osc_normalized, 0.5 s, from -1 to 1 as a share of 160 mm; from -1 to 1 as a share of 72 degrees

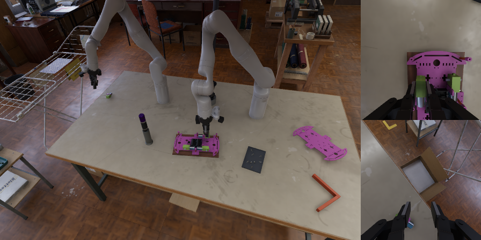R 154 -839 890, 12 -29 -95, -60 -78 16, 41. L 359 72 836, -1 8 -100, 98 19 1, 18. Camera 1136 250 1712, -66 -28 -69, -32 94 -8

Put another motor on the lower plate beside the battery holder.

[-0.198, 0.133, -0.025, 0.050, -0.050, 0.357, 0.03, 0.000, 0.000, 0.000, 0.000, 0.000, 0.000, 0.79]
